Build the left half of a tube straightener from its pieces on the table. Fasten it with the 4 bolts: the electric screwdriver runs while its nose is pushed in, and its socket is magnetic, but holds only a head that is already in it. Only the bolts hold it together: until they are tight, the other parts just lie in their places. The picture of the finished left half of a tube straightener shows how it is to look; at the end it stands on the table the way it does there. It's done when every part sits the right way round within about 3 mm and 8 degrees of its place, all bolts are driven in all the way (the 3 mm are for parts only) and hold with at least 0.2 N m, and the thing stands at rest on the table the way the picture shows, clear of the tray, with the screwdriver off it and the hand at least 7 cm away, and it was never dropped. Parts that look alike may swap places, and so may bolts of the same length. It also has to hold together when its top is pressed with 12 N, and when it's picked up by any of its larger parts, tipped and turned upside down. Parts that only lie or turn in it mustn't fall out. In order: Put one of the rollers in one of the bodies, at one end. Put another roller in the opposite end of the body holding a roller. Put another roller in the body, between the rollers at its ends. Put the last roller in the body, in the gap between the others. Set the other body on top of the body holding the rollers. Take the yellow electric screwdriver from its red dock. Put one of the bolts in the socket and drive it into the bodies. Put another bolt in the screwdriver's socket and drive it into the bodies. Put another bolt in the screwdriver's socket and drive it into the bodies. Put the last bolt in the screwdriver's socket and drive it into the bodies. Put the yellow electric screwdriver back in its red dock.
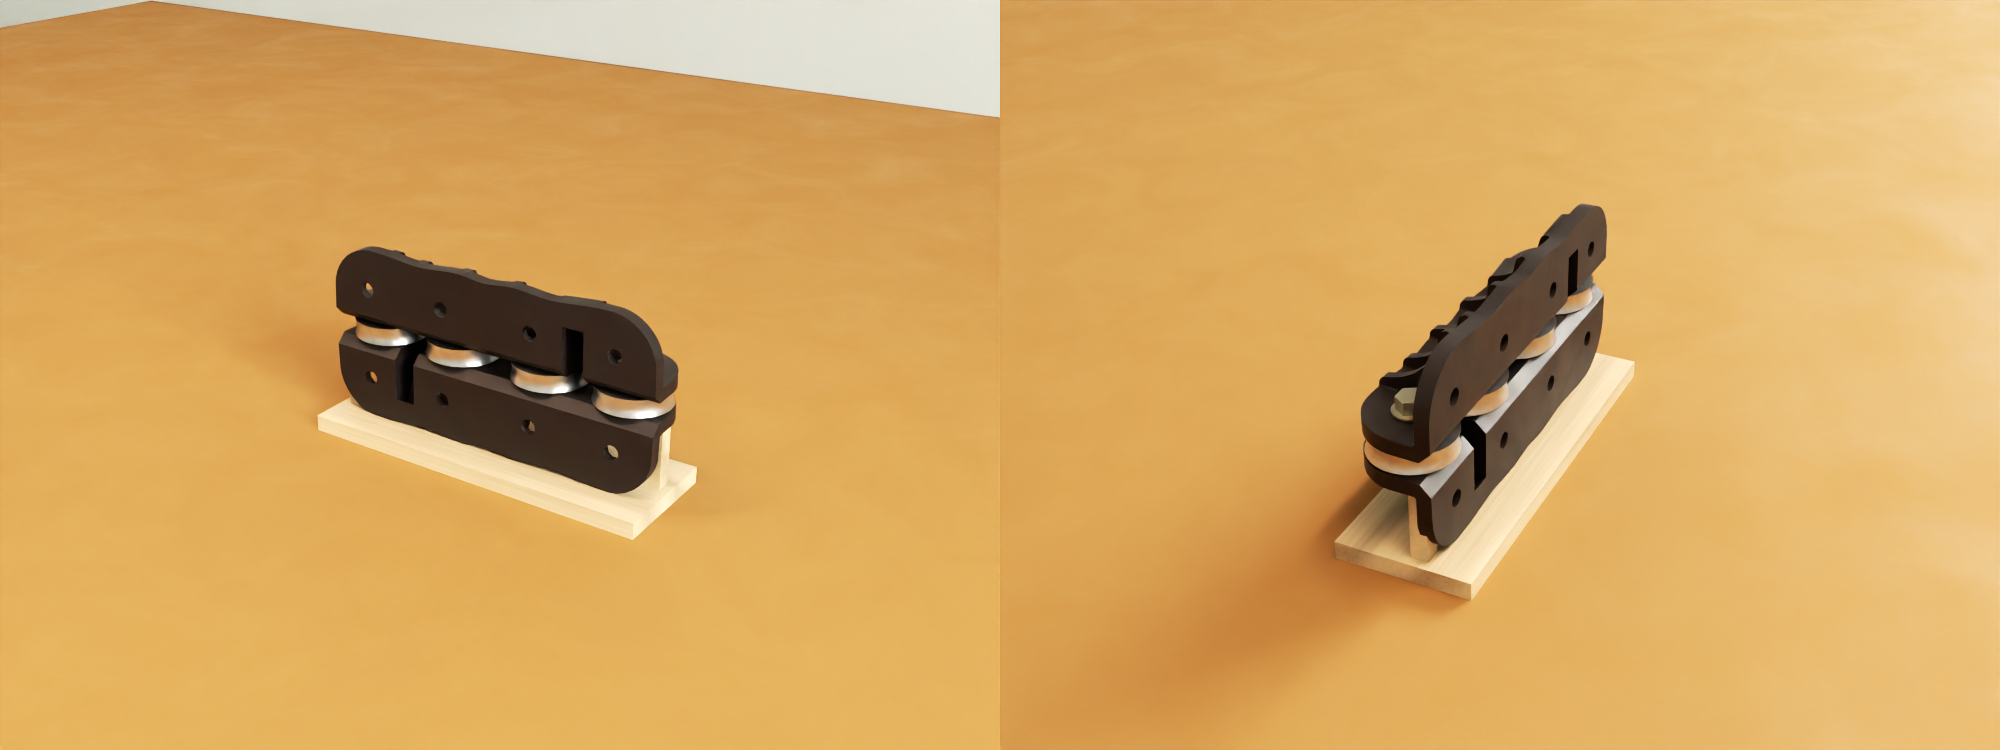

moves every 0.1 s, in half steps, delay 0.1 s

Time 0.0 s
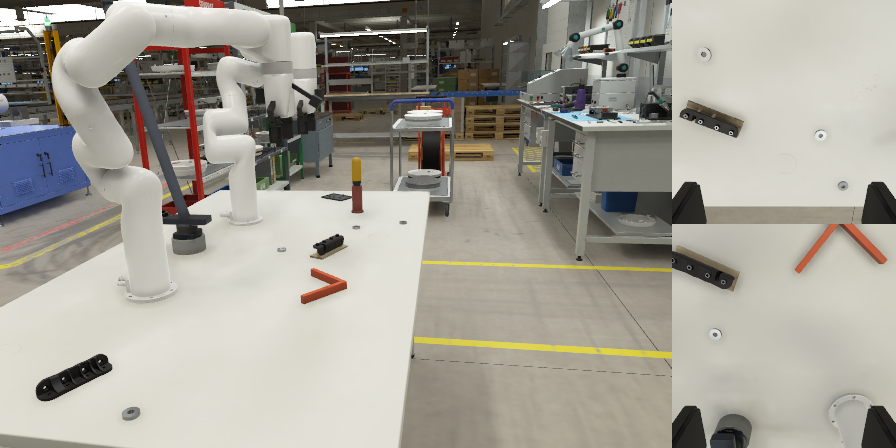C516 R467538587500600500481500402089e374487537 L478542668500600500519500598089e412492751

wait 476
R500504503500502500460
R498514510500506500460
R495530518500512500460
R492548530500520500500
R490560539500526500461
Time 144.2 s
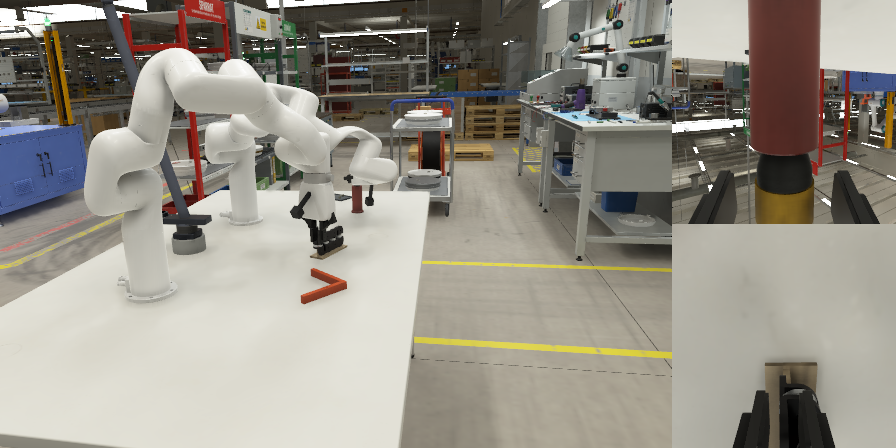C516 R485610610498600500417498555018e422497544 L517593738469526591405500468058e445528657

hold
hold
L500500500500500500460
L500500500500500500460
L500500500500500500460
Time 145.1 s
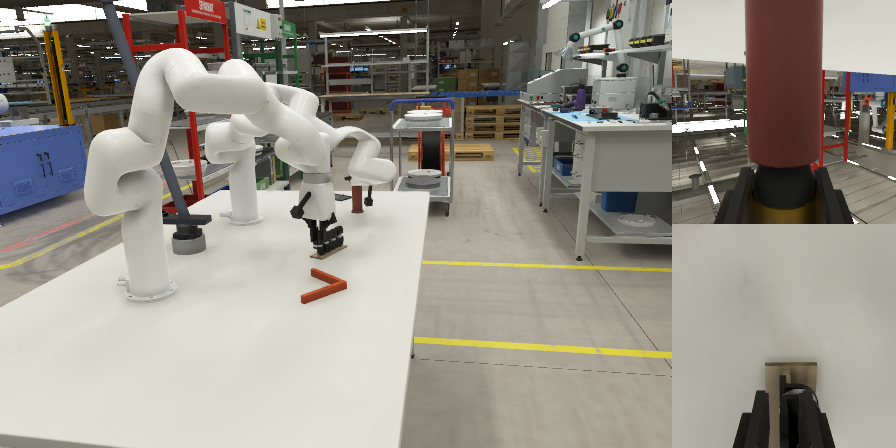C516 R485610610498600500417498555018e422497544 L517593739469526592405500468035e445528657

hold
hold
hold
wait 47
R500488500 L500490500
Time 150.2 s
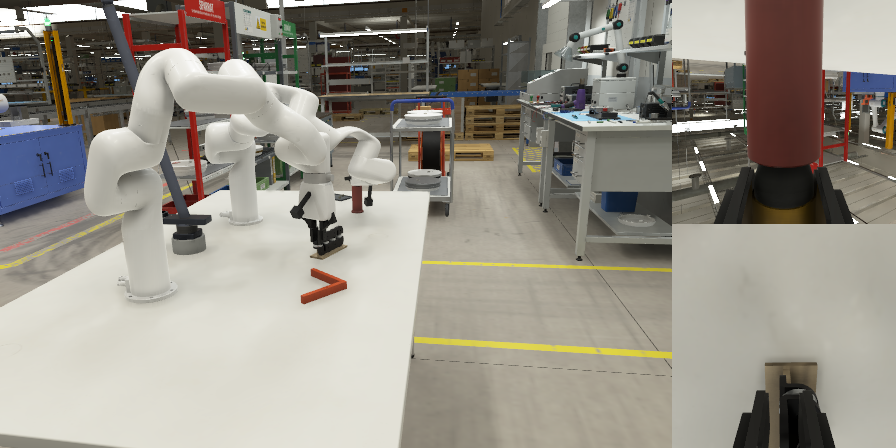C516 R485610610498600500417498555018e422497544 L517593739469526592405500468035e445528657

R500472500 L500474500
R501448501 L500452500e486482502
R500426503500496500536e453474512 L500436500
R495418513501478499500 L500428500
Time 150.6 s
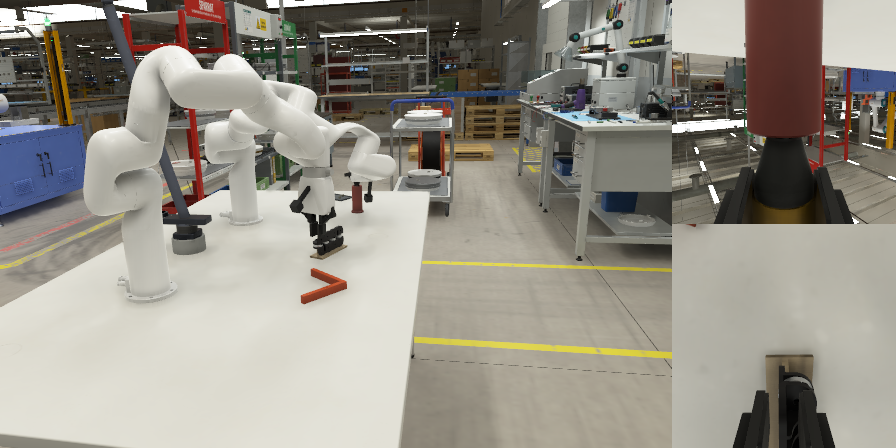C516 R485604610498600500417498555018e419494544 L517588739469526591405500468035e444526658

R489422524500456500500 L501422501
R488438528500444500500 L503422500
R486448532501438501500 L501422499e483478508
R485460531500436503500 L495424491496496496500
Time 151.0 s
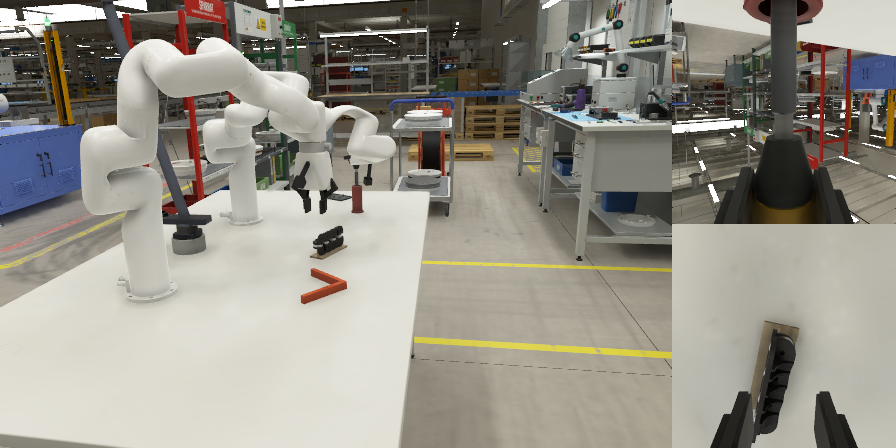C516 R484588614500600500405500530043e411491545 L517572739469526591405500468035e439519660

R488460534500436500500 L488422484492492488500
R484460535500434500500 L477444464484482480500
R484460532500436500500 L465488445475470471500e481476515
R484460532500436500500 L459512431471462467500
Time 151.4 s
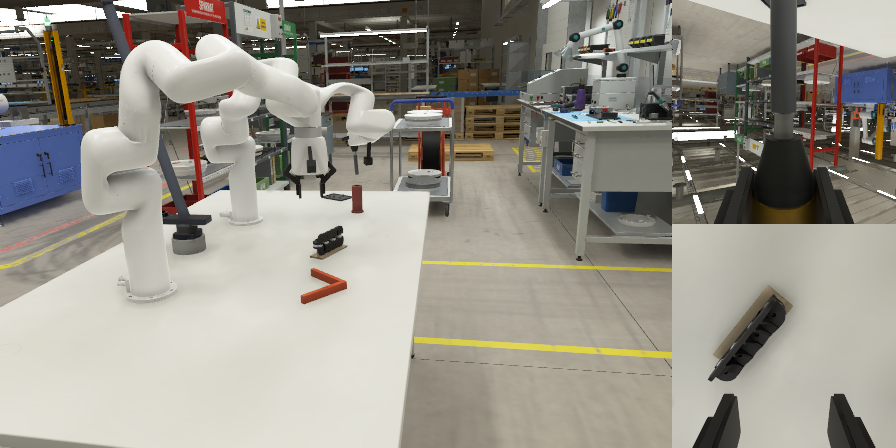C516 R481579621499600500402499483054e414492542 L514558735466535587408506461035e434511664

R488458534500436500500 L458520427468456467500
R488460534500436500500 L458520427470452471500e494484514
R486460535501436501500 L458520427472450474500
R485462534500438500500 L457520425474448481500
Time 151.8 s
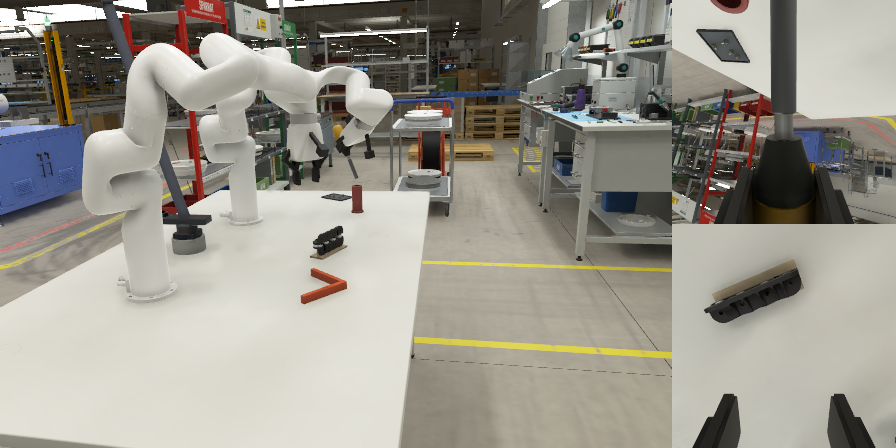C516 R478570628500600500421500438054e418495540 L505561721454562564427515434035e431507667

R485460534500436500500 L452520424474442484500
R484462535500436500500 L454518425475442488500e494492508
R486460532500438500500 L457518425478442494500
R485460534500436500500 L457518425479442501500
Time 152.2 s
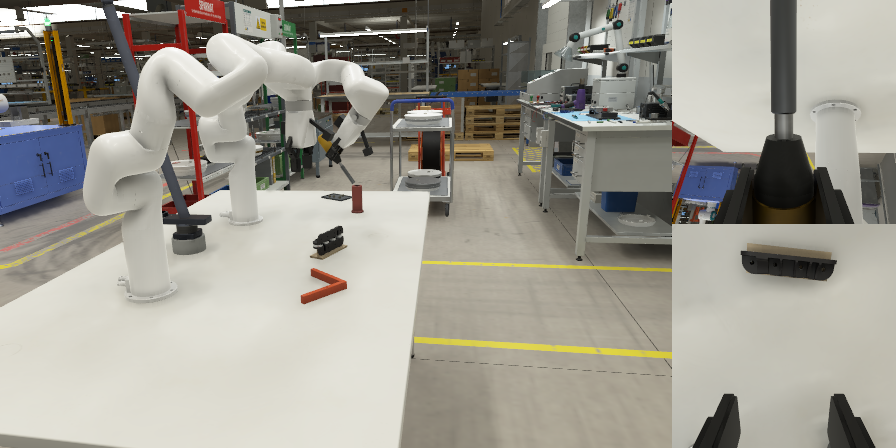C516 R474562636499600501459500409054e424498541 L495565705445577531460508409035e428505669

R486460532499436499500 L455518424479442507500
R488462531499438499500 L457518425480440511500e494482520
R486460535500436500500 L457518425480440516500e492478524
R485462534500434500500 L457516425480442522500e493472534
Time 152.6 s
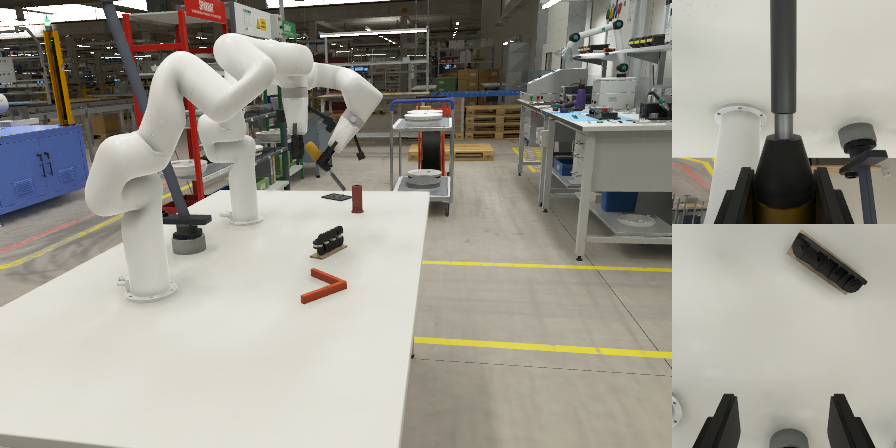C516 R471554643500600500505500400054e428500546 L486569689437578495501494400035e427503671

R486462532500436500500 L457516425481446526500e494476531
R485462534500436500500 L458516427484446532500e493474537
R485464534500436500500 L457514425483448538500e496476534
R488490528499446499500e499498525 L458512432483456538500e501478535
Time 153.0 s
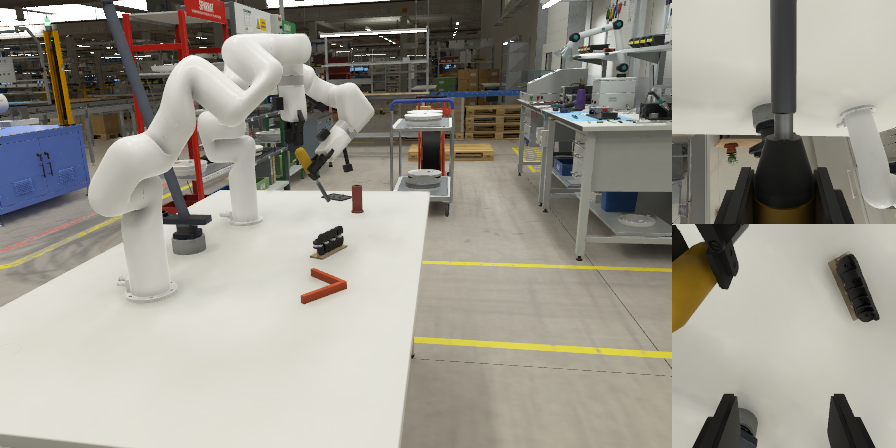C516 R468545650499600501551501414054e432503552 L477573673434562459543486411035e425497677

R491520520499460499500e490490512 L456514434485460539500e502480537
R494534511500476500500 L463510444488468536500
R498530504 L471508455489476532500
R499516501 L482506467492484524500
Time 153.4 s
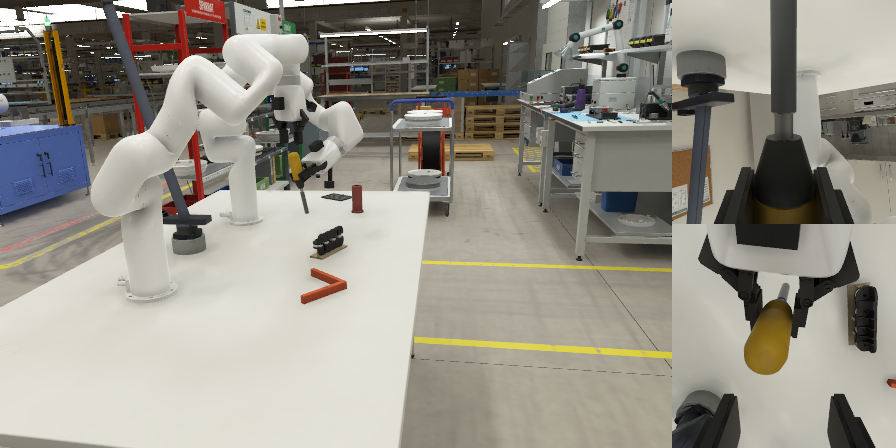C516 R466547654500600500575500434054e432503556 L469575659435538434569493428035e426494683

R497506500 L489504477494488517500
L493502487496494510500
L496500496498496504500
L499500499
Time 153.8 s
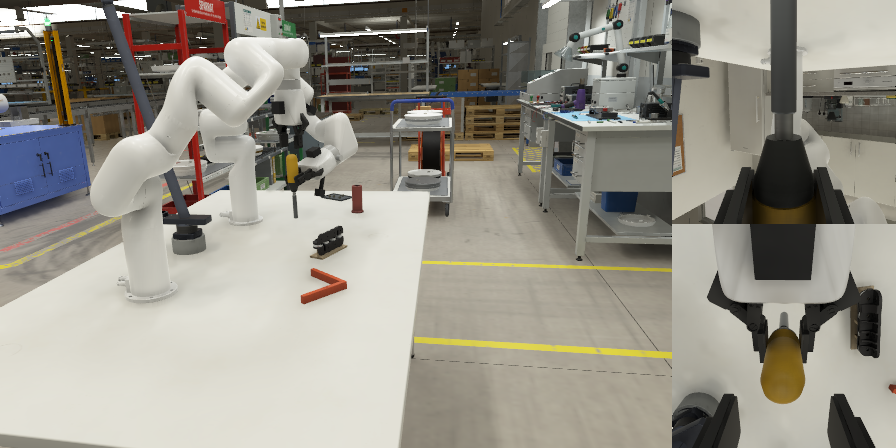C516 R466549654500600500576500435054e432503555 L466576654437526427575500434035e428494684

hold
hold
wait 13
R500502500
R500514500
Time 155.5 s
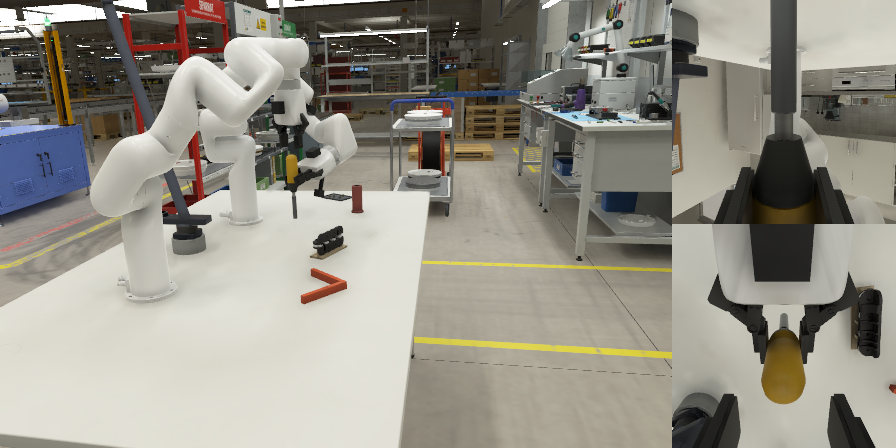C516 R466549654500600500576500435054e432503555 L466576654437526427576500435035e427494684

R500530500
R500542500
R500546500
R500548500
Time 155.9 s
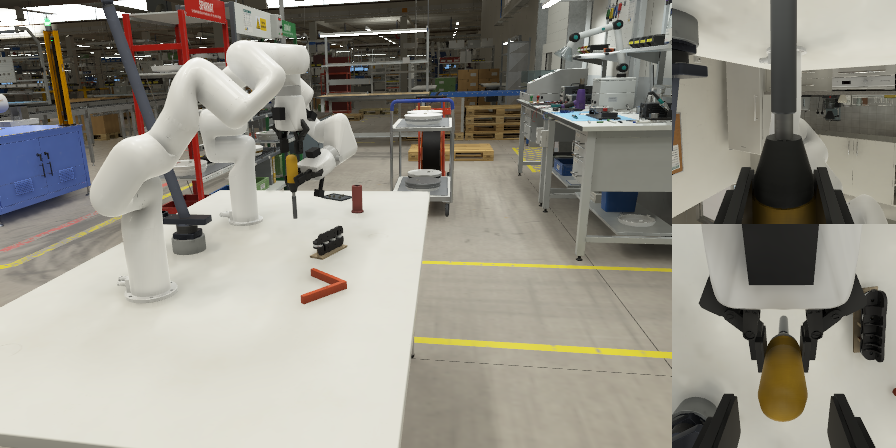C516 R466555654500600500576500435054e434504554 L466576654437526427576500435035e427494684

R500546500
R497542500
R500530500
R500518500
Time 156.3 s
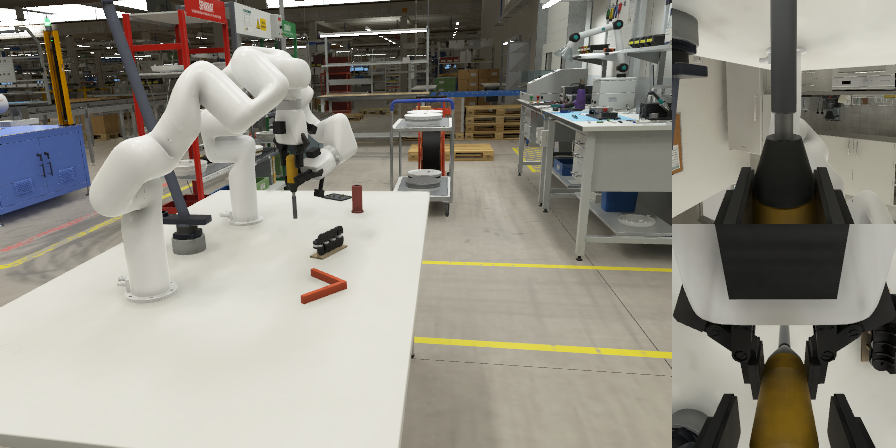C516 R466564654500600500576500435054e436506552 L466576654437526427576500435035e427494684

hold
hold
R500500500500500500460
R500500500500500500460
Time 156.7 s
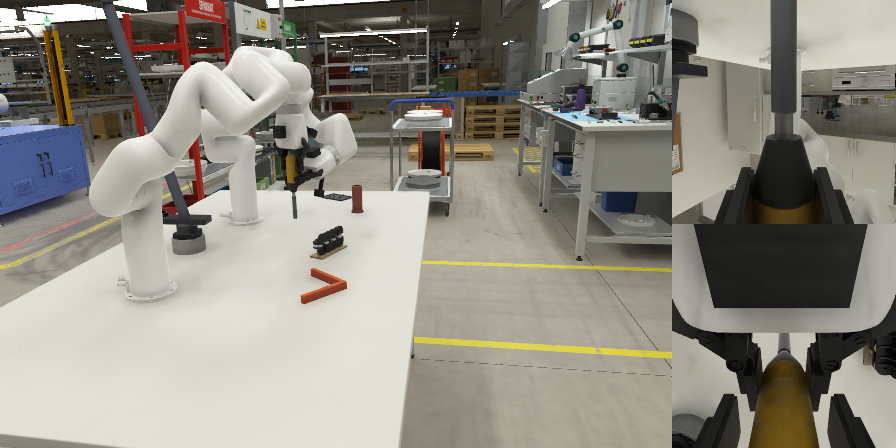C516 R466567654500600500576500435054e436506552 L466576654437526427576500435035e427494684

R500500500500500500460
R500500500500500500460
R500500500500500500461
hold
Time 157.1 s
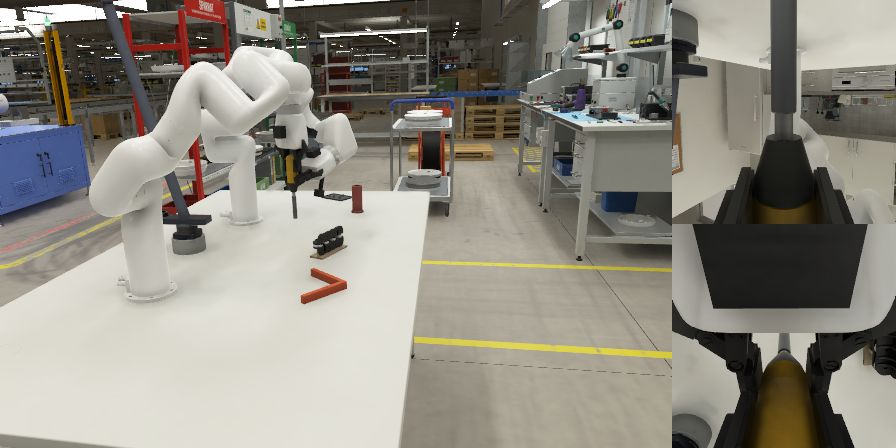C516 R466567654500600500576500435035e436506552 L466576654437526427576500435035e427494684

hold
hold
hold
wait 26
L500500500499500501519
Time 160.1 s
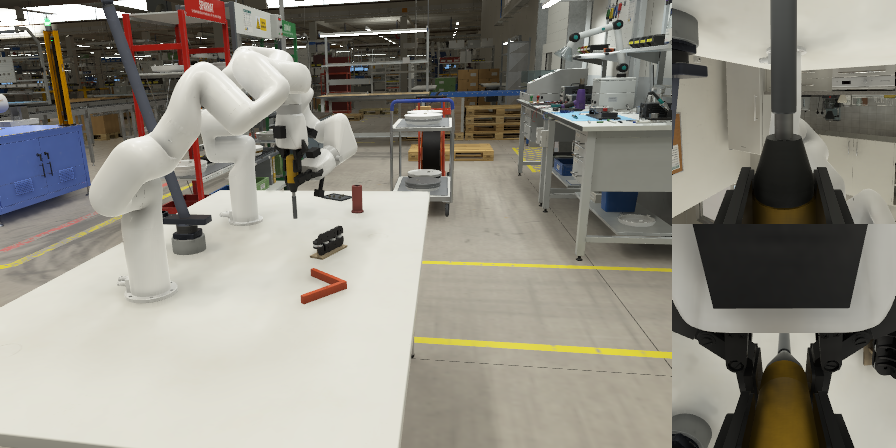C516 R466567654500600500576500435035e436506552 L466576654437526427576500435035e427494684

hold
L500500500500500500500
R499496501
hold
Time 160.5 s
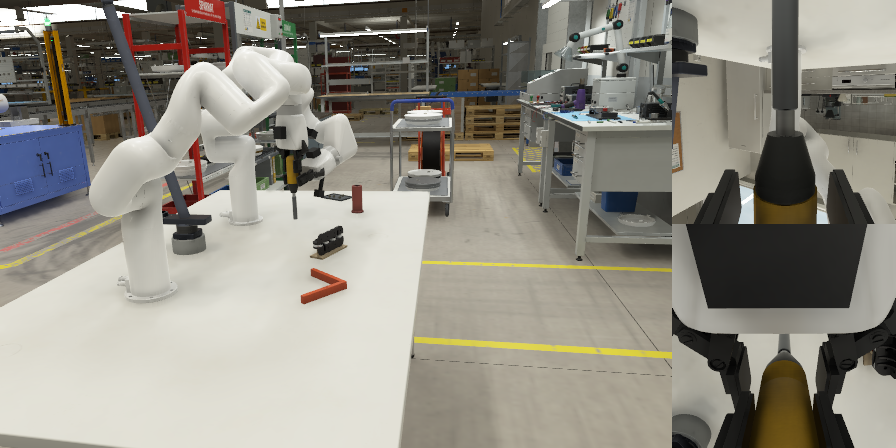C516 R466567654500600500576500435035e436507552 L466576654437526427576500435054e428494684

hold
L501500501
L508496509
L519492520
L534484539
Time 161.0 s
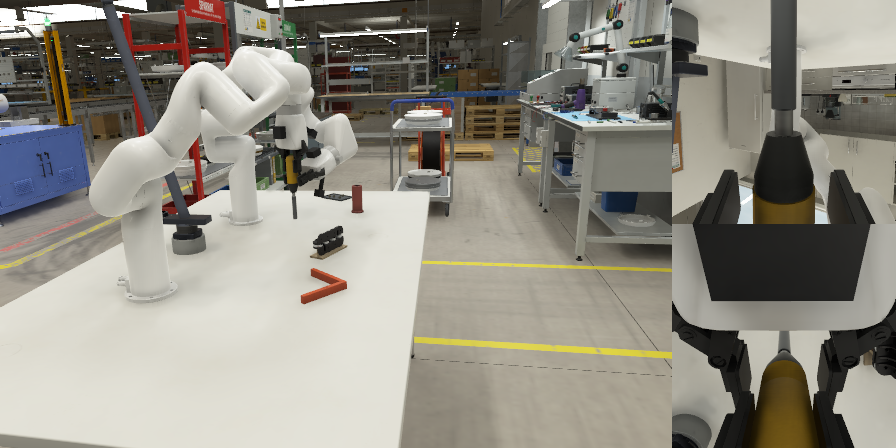C516 R466567654500600500576500435035e436506552 L466576655437526427576500435054e428494684

L545480556500500497486
L548484576500504489500e542508510
L542496587499508479500
R504494493500508500500 L530506596497510467500
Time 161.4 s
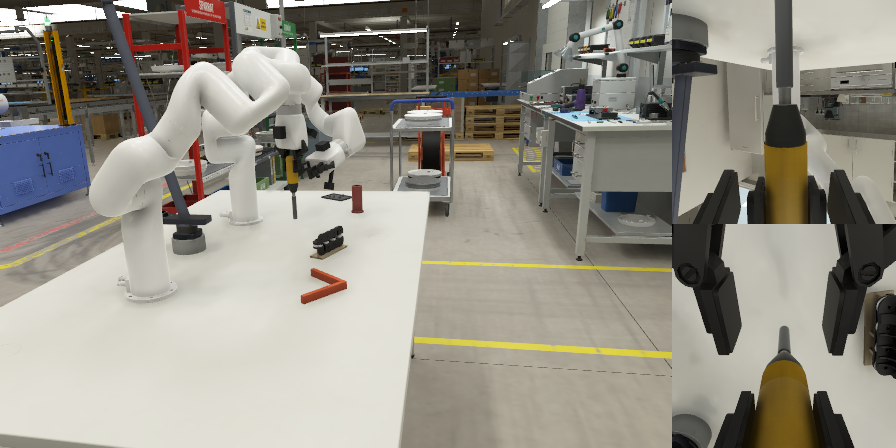C516 R466567654500600500576500435035e436506552 L475573666437528427575497434054e435495686

R509490483500518500500 L520514600497514459500e506490527
R516482468500532500500 L517516602497516453500
R521474455500546500500 L514516599498520452500
R527468444500556500500 L516514601500522453500e489486529
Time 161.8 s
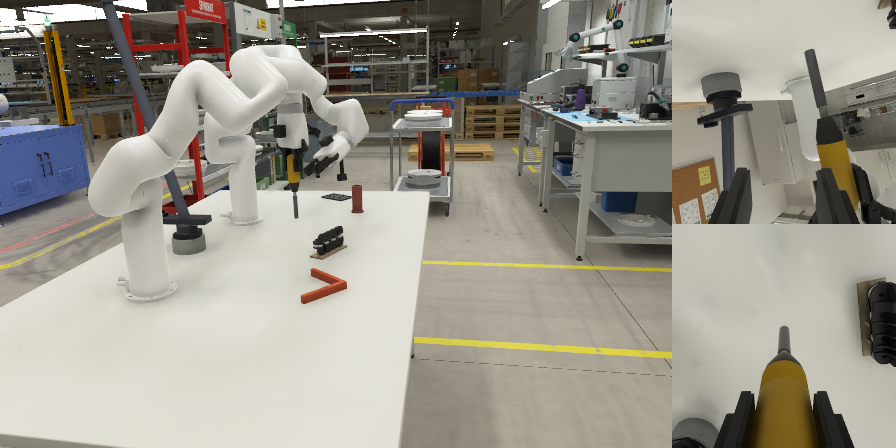C516 R467565651500600500567500425035e434505549 L480575687441544432565476428040e438493692

R527470438499560501500 L516512598501524455500
R528470437499564501500 L516514601503524456500
R531466437500566500500 L516516604503526456500e491490528
R531468437500564500500 L516516598502528459500
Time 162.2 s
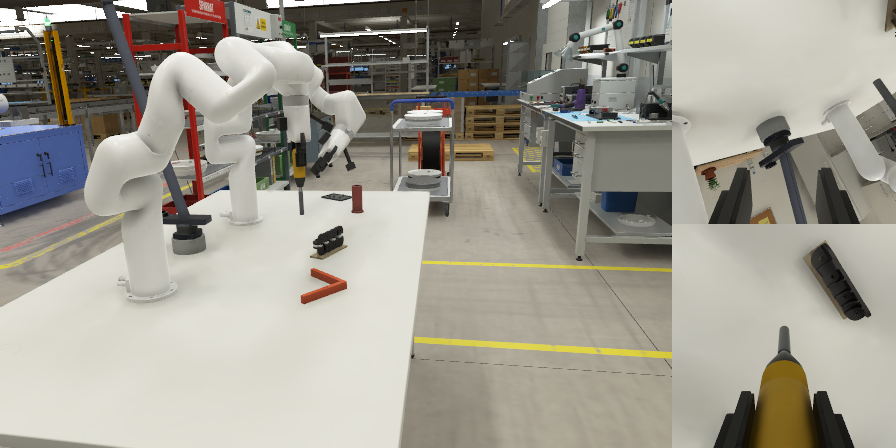C516 R473559638500600500527500404035e427500542 L483578709449562440541457420040e436490699

R530468436500564500500 L517516599505530459500
R528468437499564501500 L516516601505532459500
R527468441499560501500 L517514599507532461500
R523470448500552500500 L519514604508532462500
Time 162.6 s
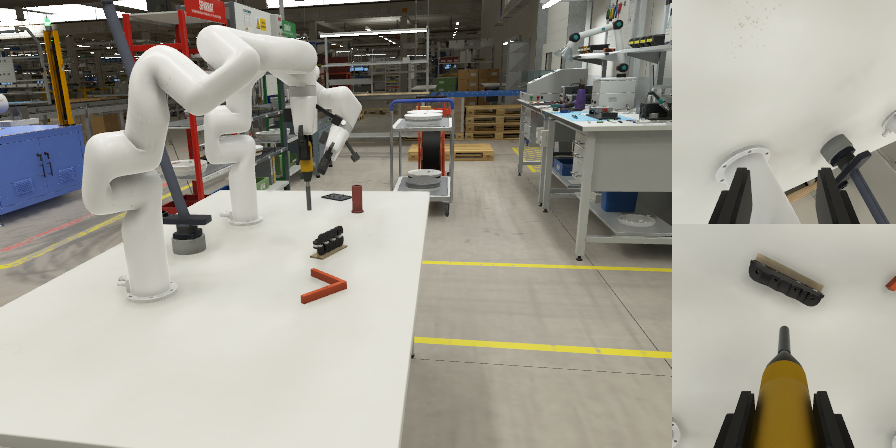C516 R480553625500600500480500402035e419496537 L486581730458577452509451413040e434488706

R520478457500542500500 L517514597509536463500
R515484469499532501500 L517516599511536465500
R510486479500522500500 L519518601512536466500
L520518602512538469500e492498535
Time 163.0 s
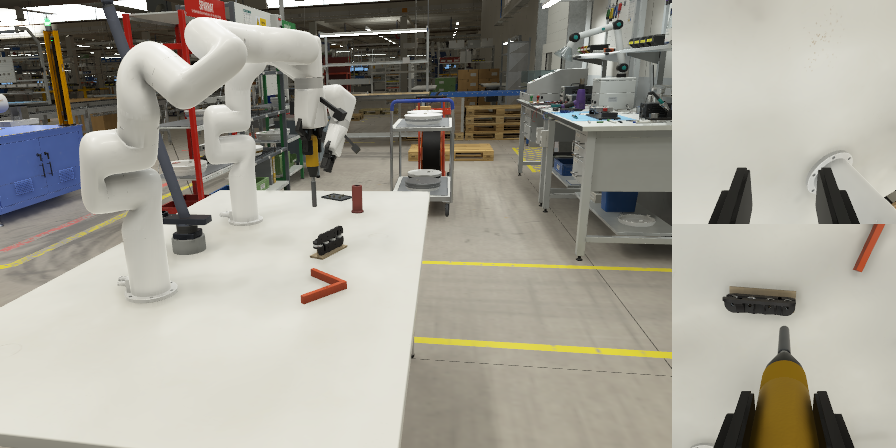C516 R484548615500600500449500414035e413494536 L489584753470589465474458413040e431486714

R502498496500502500500 L520516602513538471500e505502517
L521514604516538471500
L523516600518538472500
L522516598518538475500
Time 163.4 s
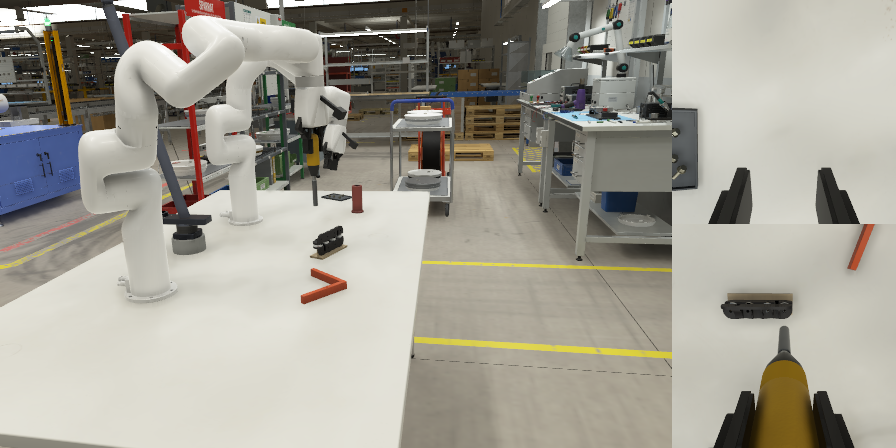C516 R485547614500600500445500417035e412493536 L492587774483597480444474422040e431486719

L518514585517536481500
L514510573516528482500
L511508561513524485500
L509508541510516490500
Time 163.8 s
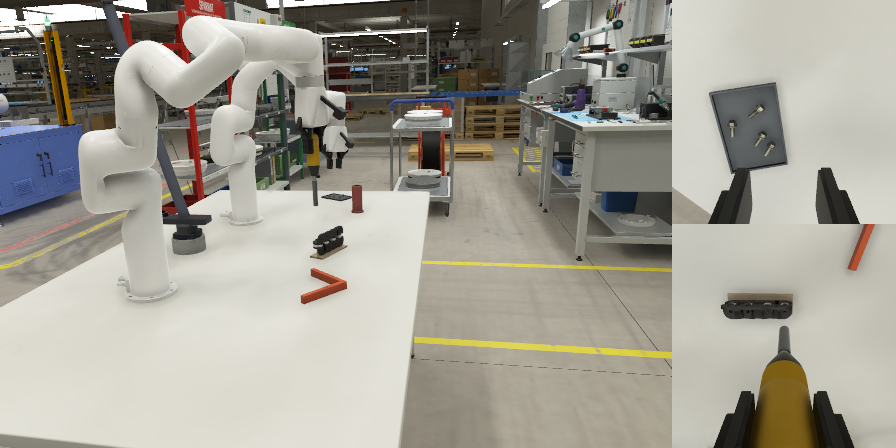C516 R485547614500600500445500416035e412493536 L496590794495600494422493437040e438488720

L509506527509512495500
L505504514504506496500
hold
L500502500
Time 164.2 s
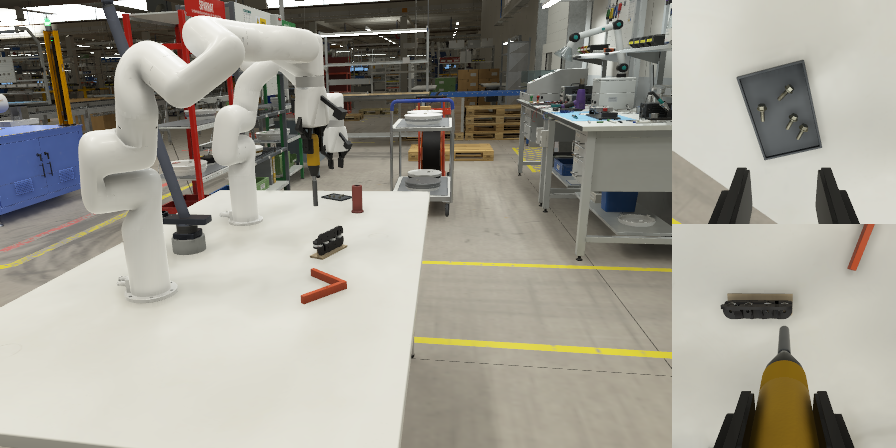C516 R485547614500600500445500416035e412493536 L497591801500600500417500445040e440489721

hold
hold
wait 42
L501504501500500500470
L504518504
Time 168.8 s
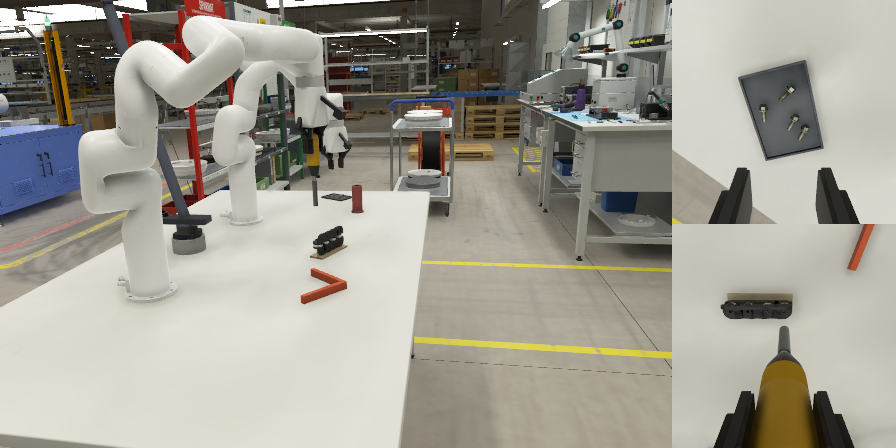C516 R485547614500600500445500416035e412493536 L497591801500600500417500445040e440489721

L505536509
L508558514
L509572519e566534506
L509574516
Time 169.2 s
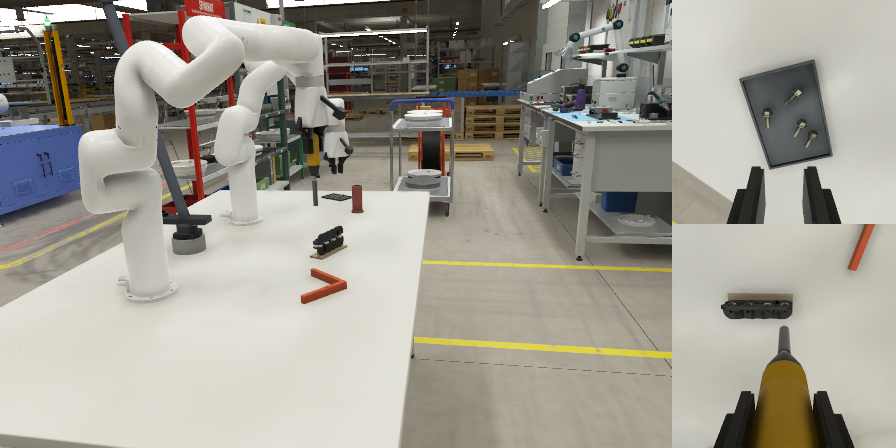C516 R485547614500600500445500416035e412493536 L498598803500600500417500445019e447492721

L508564517
L507546513
L506528506
L503512506
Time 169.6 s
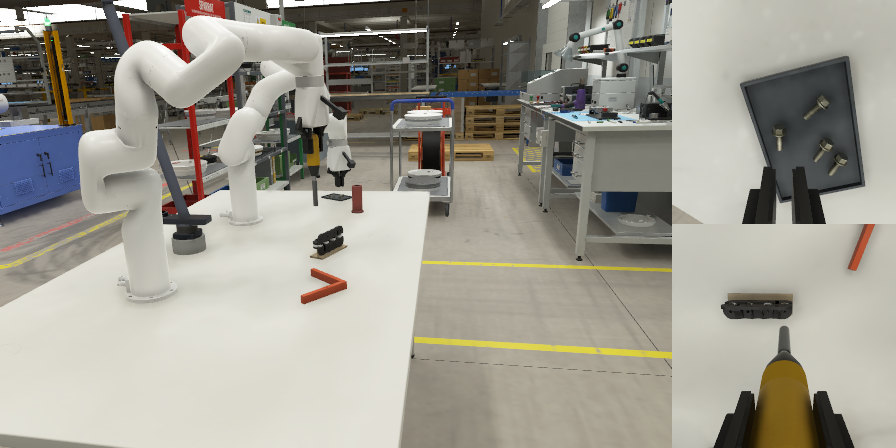C516 R485547614500600500445500416035e412493536 L500612806499600499417499445010e458499724

L500504503
hold
hold
hold
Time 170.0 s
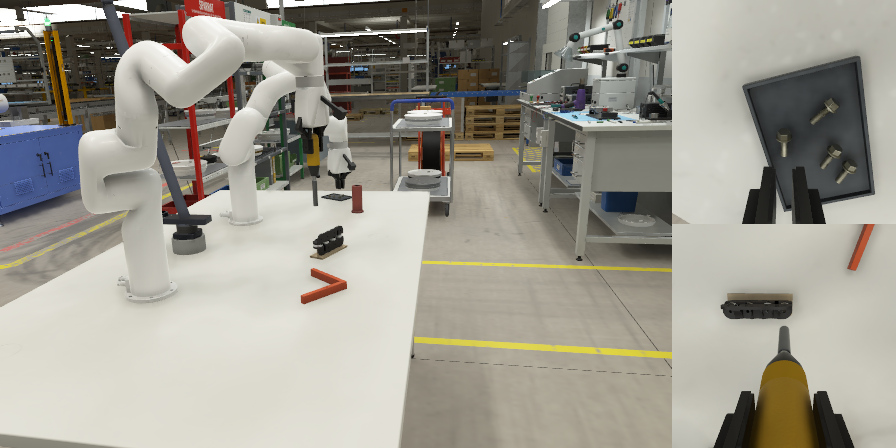C516 R485547614500600500445500416035e412493536 L501614806500600500417500445010e459500724

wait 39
L500510500
L500522500
L499528499
L499526501
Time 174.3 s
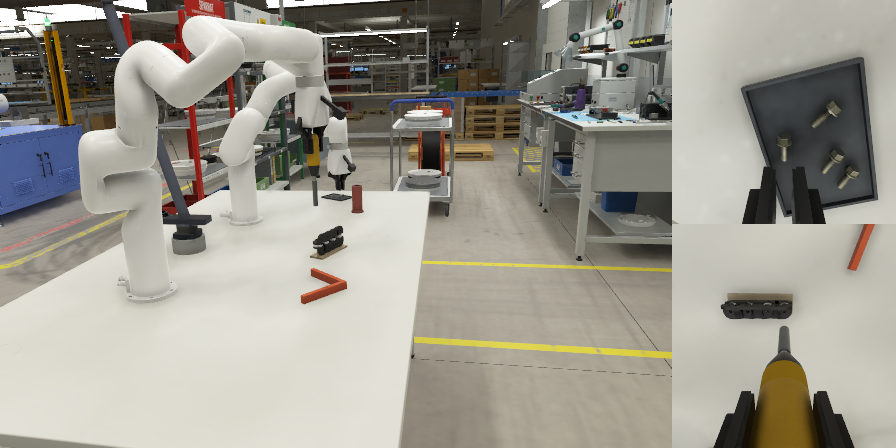C516 R485547614500600500445500416035e412493536 L501616806500600500417500445010e460501725

L500524500
L501520499
L499512493
L498504486
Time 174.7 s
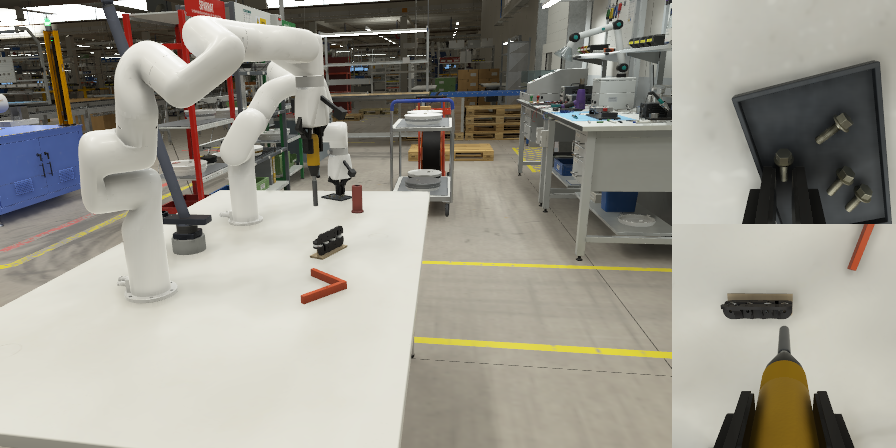C516 R485547614500600500445500416035e412493536 L501621806500600500417500445010e463503726

L496504479500500500500
L496504476e496496484
L496506484
L499502499
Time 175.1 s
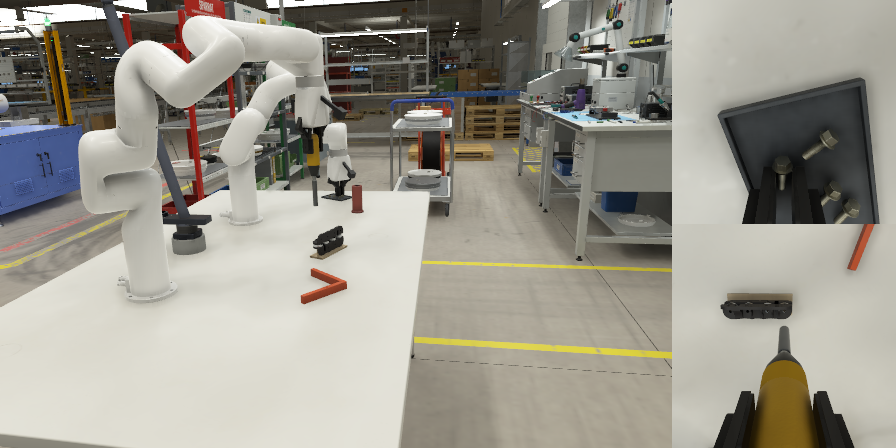C516 R485547614500600500445500416035e412493536 L500621803500600500417500445010e462502724

hold
L500500500
hold
L500500500500500500490
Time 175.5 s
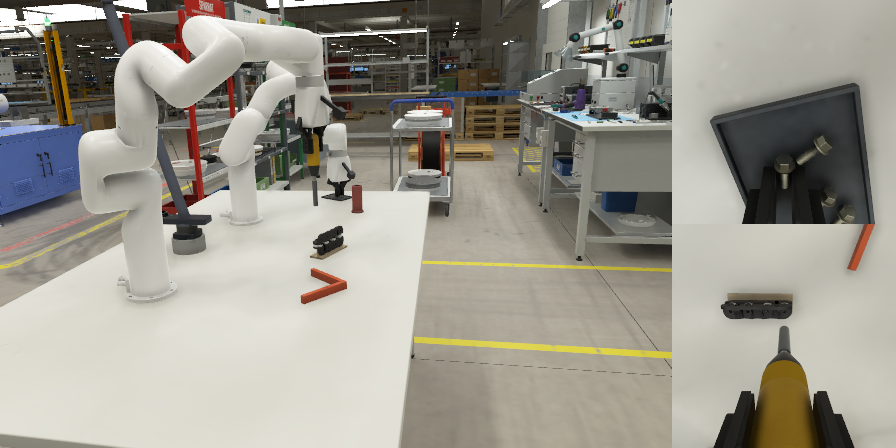C516 R485547614500600500445500416035e412493536 L500622802500600500417500445010e462502724

hold
hold
hold
hold
hold
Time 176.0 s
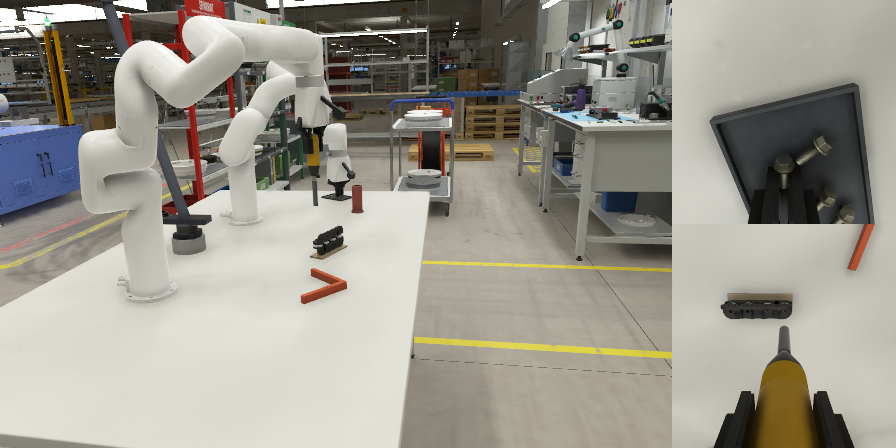C516 R485547614500600500445500416035e412493536 L500622802500600500417500445004e462502724

hold
hold
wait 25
L500490503
L500474503
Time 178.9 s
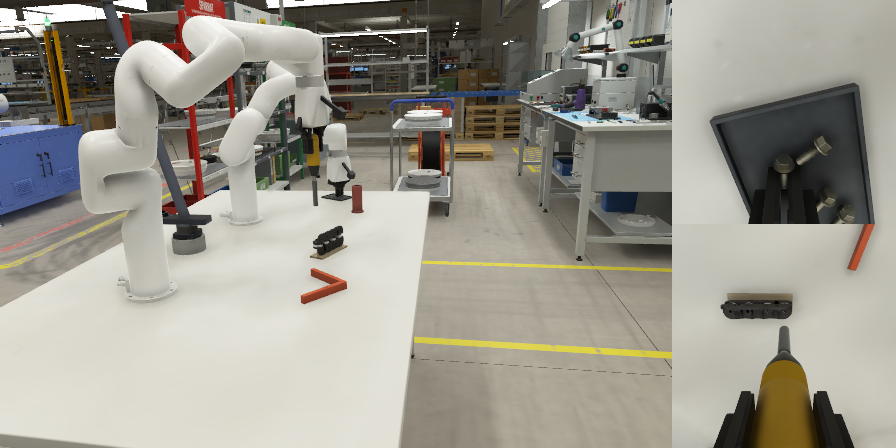C516 R485547614500600500445500416035e412493536 L500622802500600500417500445004e462502724

L501450499
L500430489499502501500
L498424466493506504500
L496432435487512510500e443464477
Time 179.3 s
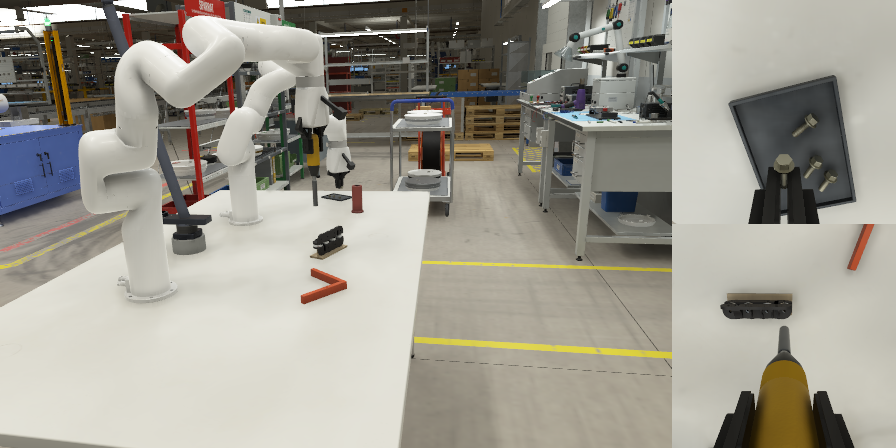C516 R485547614500600500445500416035e412493536 L500610801500600500416500446004e456497722

L494450409481518512500
L494470398478520515500
L494480398477520514500
L498484394476520512500
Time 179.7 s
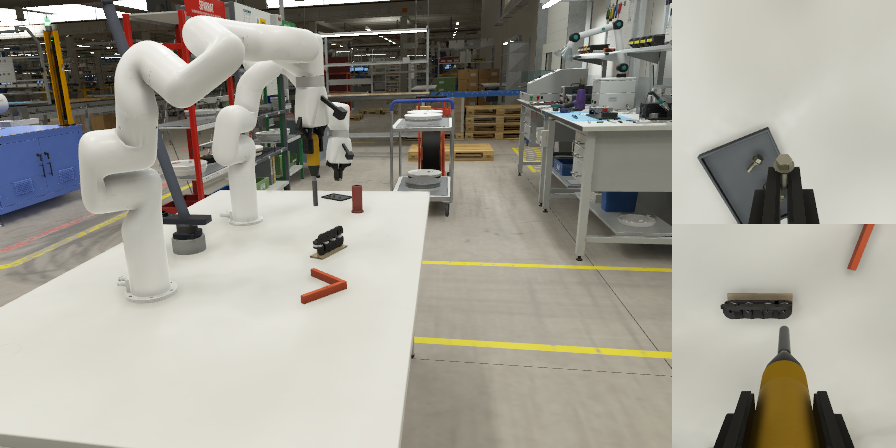C516 R485547614500600500445500416035e412493536 L499600782492599488410487458004e443490719

L496482394476520509500
L496482391476520509500
L496482388476520509500
L494484392474520511500
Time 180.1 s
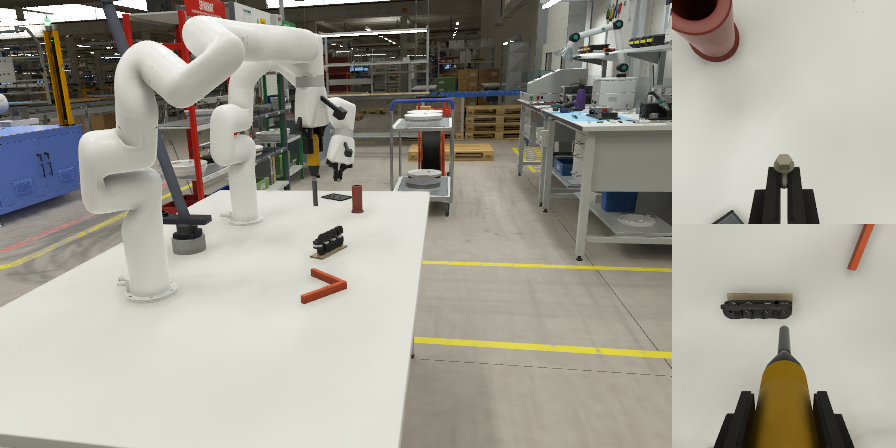C516 R485547614500600500445500416035e412493536 L499597759483595473407476474004e434487720

L493484391474518508500
L493484388473518506500
L494486390473518506500
L497490387472518505500
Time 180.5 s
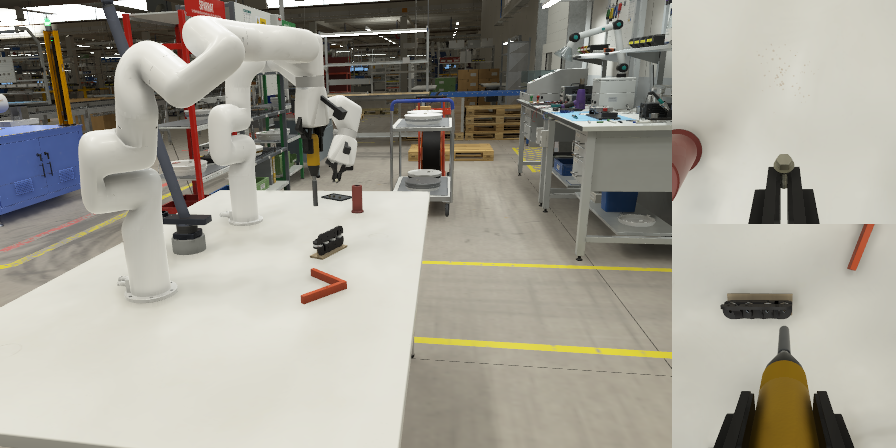C516 R485547614500600500445500416035e412493536 L497593736473587459406468492004e431486721

L499492391472518505500
L497496395472518505500e523506472
L497496395472516502500
L498496394472514502500
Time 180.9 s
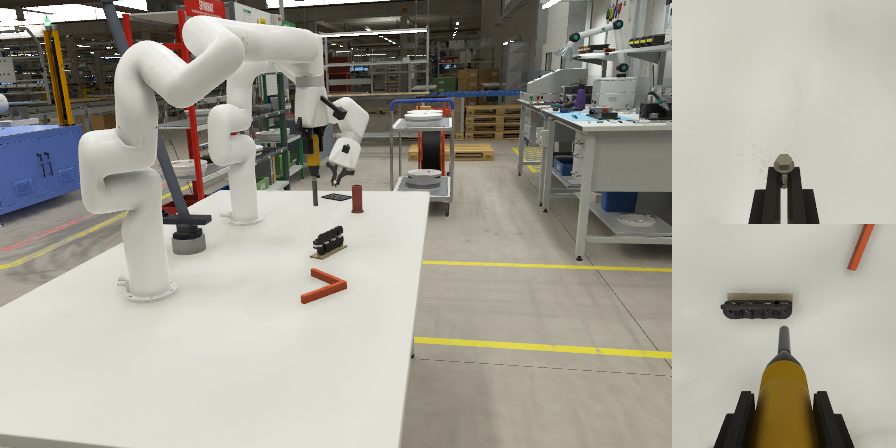C516 R485547614500600500445500416035e412493536 L497592713464577447407465512004e434487717

L496498394472514502500
L494502392470514501500
L494504390469512499500
L496506394470512501500e532516461
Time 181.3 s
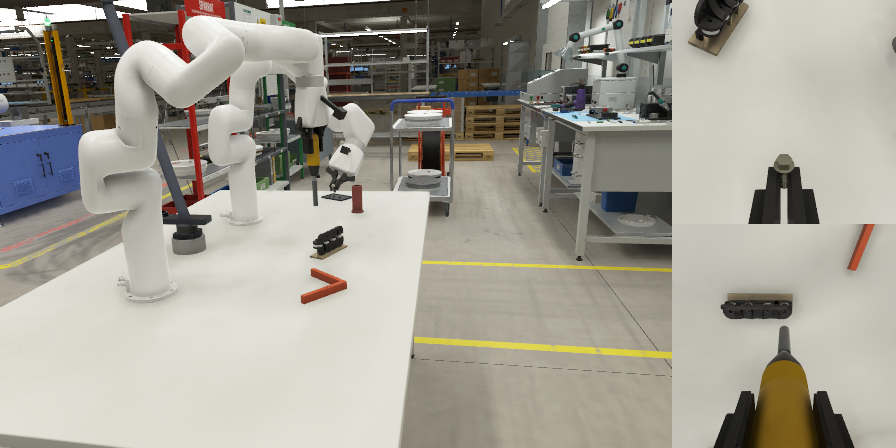C516 R485547614500600500445500416035e412493536 L496592690457564437410469529004e438489712

L497508395470510501500
L497510395469510499500
L496512394469508499500
L496512391468508498500
